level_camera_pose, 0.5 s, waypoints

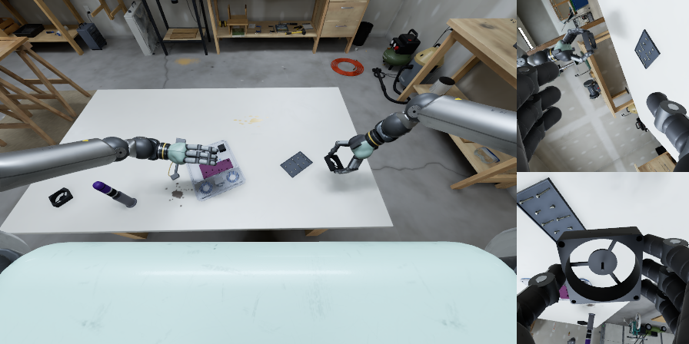R 324 599 393, -47 88 -1, 29 15 -94, 64, tips 0 -41 145, 23 40 147, 0 40 147, -23 40 146. L -171 533 362, 96 29 1, -26 86 43, 78, tips 0 50 145, 23 -46 147, 0 -46 147, -23 -46 147. Base. Head 0 60. Camera 772, 0 87 50, 100 0 0
R581650348453588499529515406064t500500500i500500500m500500500r500500500 L457633341596529501474586543078t500500500i500500500m500500500r500500500 B500500500 E500500

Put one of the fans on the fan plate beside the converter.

R553645347425566499527529408049t500511499i500495500m500495500r500495500 L477635342600501502499587549084t500502499i500496500m500495500r500496500
